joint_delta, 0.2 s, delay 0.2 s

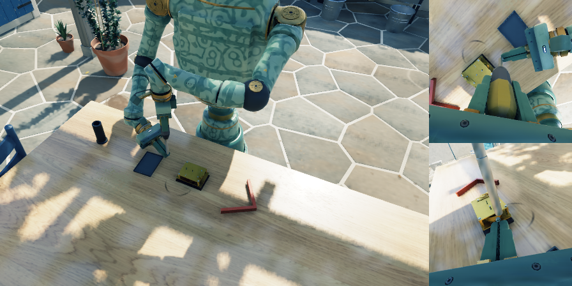R joints 2 24 -25 91 106 -52 109, 390 -71 77, 33 88 -35, 94 -35 0, 2. L joints 78 3 -83 91 113 -117 71, 400 -55 249, 0 -1 -100, -81 -59 1, 31. Torso joints 400. Base. Camera 1056 404 983, -64 -26 -72, -41 91 3

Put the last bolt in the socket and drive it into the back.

R509502494509489504520498 L499499504500503494470469 B500500500
